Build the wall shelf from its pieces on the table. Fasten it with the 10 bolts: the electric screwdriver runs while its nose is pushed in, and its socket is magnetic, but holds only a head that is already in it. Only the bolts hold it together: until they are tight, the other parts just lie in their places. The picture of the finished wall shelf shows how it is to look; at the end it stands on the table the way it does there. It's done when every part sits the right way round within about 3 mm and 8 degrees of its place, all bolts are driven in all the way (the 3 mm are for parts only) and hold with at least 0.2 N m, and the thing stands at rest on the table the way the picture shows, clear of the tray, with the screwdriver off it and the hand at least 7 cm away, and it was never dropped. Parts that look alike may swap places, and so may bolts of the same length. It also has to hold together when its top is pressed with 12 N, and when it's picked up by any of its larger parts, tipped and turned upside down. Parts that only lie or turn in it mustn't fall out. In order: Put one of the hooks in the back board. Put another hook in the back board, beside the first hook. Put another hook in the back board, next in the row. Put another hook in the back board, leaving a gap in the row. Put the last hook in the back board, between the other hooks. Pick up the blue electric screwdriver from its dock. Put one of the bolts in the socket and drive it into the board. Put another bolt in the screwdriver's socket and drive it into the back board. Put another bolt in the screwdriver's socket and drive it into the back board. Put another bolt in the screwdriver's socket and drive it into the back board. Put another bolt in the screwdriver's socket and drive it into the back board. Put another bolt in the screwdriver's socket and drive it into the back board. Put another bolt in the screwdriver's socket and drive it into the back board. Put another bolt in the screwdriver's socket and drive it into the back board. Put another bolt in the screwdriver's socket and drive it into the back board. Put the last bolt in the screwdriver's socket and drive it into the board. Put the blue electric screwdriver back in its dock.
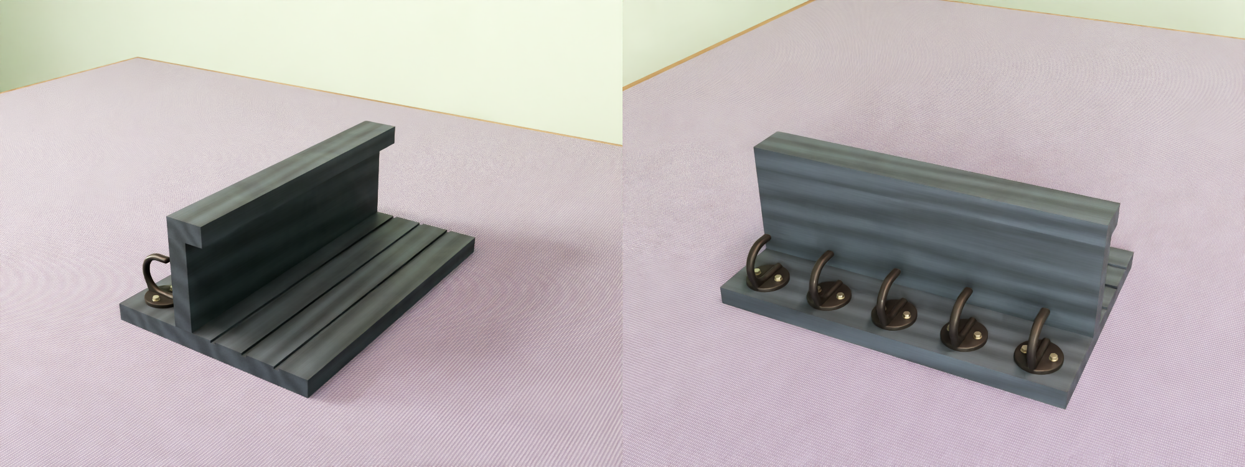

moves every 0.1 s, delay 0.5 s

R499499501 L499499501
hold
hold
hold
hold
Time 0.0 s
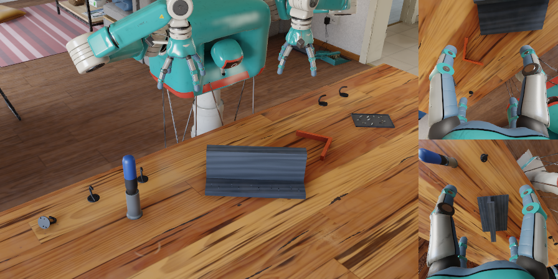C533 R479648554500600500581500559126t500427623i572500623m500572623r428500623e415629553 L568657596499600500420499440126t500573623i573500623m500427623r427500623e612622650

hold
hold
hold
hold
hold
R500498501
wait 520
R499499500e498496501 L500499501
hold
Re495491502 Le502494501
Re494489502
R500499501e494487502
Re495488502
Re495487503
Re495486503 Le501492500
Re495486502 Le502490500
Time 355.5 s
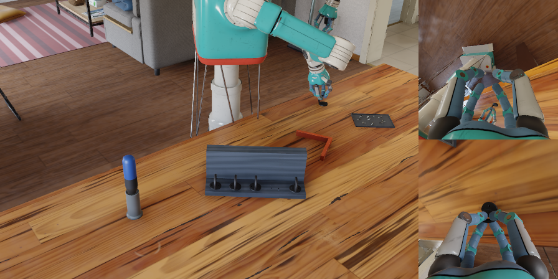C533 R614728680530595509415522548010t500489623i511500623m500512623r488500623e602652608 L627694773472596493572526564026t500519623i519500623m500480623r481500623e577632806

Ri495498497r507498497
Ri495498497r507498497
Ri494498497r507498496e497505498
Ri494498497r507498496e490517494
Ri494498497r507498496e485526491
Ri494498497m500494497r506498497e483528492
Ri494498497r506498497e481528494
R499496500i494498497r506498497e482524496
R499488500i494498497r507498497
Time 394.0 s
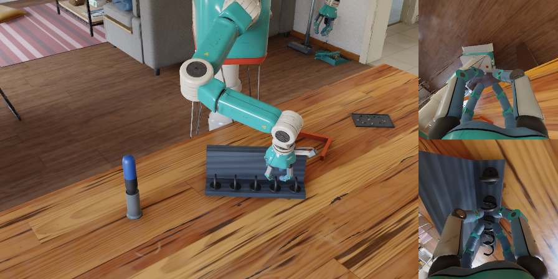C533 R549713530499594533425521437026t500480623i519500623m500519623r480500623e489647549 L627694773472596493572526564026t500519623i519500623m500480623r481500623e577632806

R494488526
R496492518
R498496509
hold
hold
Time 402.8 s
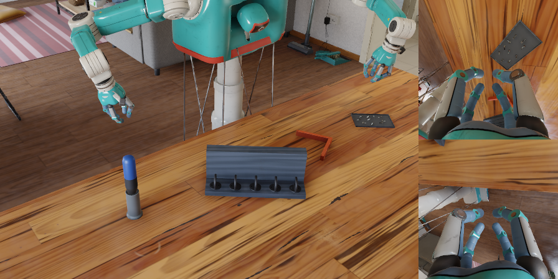C533 R427694580526594522404521520026t500480623i519500623m500519623r480500623e393641637 L652694652477596518595526483026t500519623i519500623m500480623r481500623e652633713

hold
hold
hold
hold
hold
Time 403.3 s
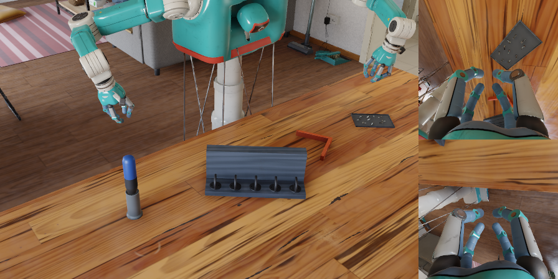C533 R427694580526594522404521520026t500480623i519500623m500519623r480500623e393641637 L652694652477596518595526483026t500519623i519500623m500480623r481500623e652633713

hold
hold
hold
hold
hold
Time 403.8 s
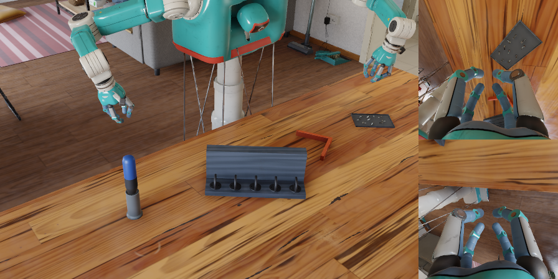C533 R427694580526594522404521520026t500480623i519500623m500519623r480500623e393641637 L652694652477596518595526483026t500519623i519500623m500480623r481500623e652633713

hold
hold
hold
hold
hold
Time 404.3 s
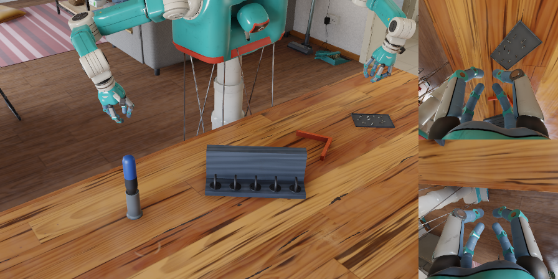C533 R427694580526594522404521520026t500480623i519500623m500519623r480500623e393641637 L652694652477596518595526483026t500519623i519500623m500480623r481500623e652633713

hold
hold
hold
hold
hold
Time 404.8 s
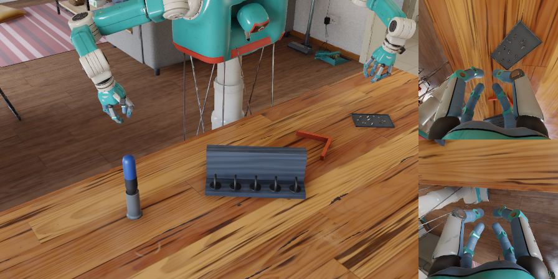C533 R427694580526594522404521520026t500480623i519500623m500519623r480500623e393641637 L652694652477596518595526483026t500519623i519500623m500480623r481500623e652633713

hold
hold
hold
hold
hold
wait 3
